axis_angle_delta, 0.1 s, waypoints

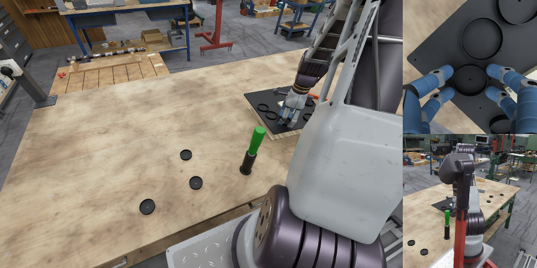R 669 -378 100, 0 0 -100, 75 -67 0, 45, tips 19 -30 146, 18 31 146, -18 31 146, -18 -32 146. Base. Head -21 48. Camera 287 162 614, 63 -24 -74, -36 -93 0

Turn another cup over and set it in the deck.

position: 0.0 0.1 7.6; rotation: 0.90 0.41 -0.16 0.1; gripper: 4.7; thumb: 0.0 0.0 0.0; index: 0.0 0.0 0.0; middle: 0.0 0.1 0.0; ring: 0.0 0.0 0.0
head: -0.1 0.1
